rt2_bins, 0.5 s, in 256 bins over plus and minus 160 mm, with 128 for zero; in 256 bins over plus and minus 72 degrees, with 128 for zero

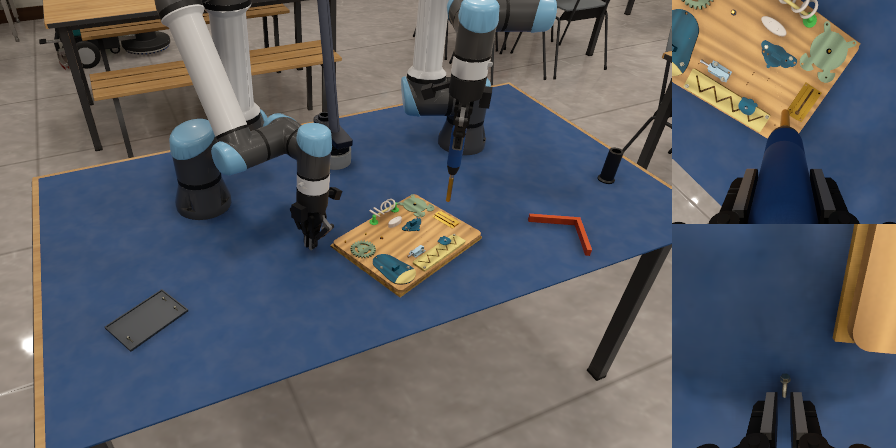R 354 -217 34, 4 -7 -100, 91 42 0, 8. L 430 121 290, 0 0 -100, -79 61 0, 32. Camera 1337 -579 925, -71 31 -63, 40 92 1

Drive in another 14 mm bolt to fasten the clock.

0 128 128 124 128 128 128 228 128 128 128 128 128 128 255
